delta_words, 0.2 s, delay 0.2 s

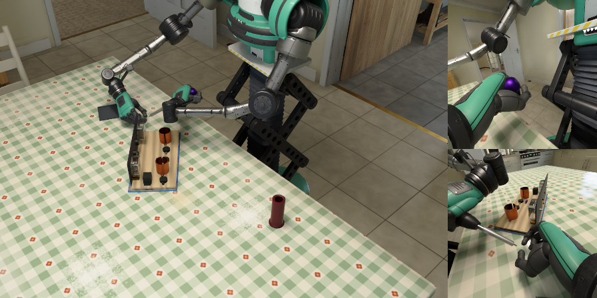R -306 1044 1455, 67 74 4, 6 0 -100, 4, tips 18 33 107, 18 60 108, 7 44 68, -10 42 59, -22 41 53. L -106 983 1498, 47 70 53, 19 51 -84, 0, tips 35 -64 102, 20 -37 69, 5 -36 69, -9 -32 64, -22 -30 62. Base. Camera 1069, 0 63 77, 100 1 0

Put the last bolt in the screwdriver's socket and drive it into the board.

R right 0 open 1t500500500i500501500m499500506r500498507l501498507 L right 1 up 2 tipaway 0t499499500i502492486m500493490r498490492l500491486
